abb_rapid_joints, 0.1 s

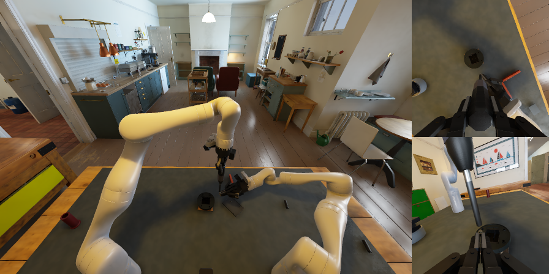R joints -47 93 -65 103 -1 48 102, 403 -103 103, -29 95 -15, 94 26 -21, 2. L joints 25 41 -59 59 35 96 42, 399 -77 331, 0 0 -100, 91 -42 0, 32. Camera -72 0 843, 82 0 -58, 0 -100 0
T_ROB_R: MoveAbsJ [-46.9,93.1,-64.7,103.2,-0.7,48.2,102.2], vmax, fine, tool0;
T_ROB_R: g_MoveTo 1.7;
T_ROB_L: MoveAbsJ [25.0,41.3,-59.0,58.9,34.7,95.8,42.4], vmax, fine, tool0;
T_ROB_L: g_MoveTo 31.6;

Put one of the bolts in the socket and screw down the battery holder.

T_ROB_R: MoveAbsJ [-46.8,92.7,-65.2,103.5,-1.1,47.9,101.9], vmax, fine, tool0;
T_ROB_R: g_MoveTo 0.0;
T_ROB_L: MoveAbsJ [25.0,41.2,-59.0,58.9,34.7,95.8,42.4], vmax, fine, tool0;
T_ROB_L: g_MoveTo 0.0;
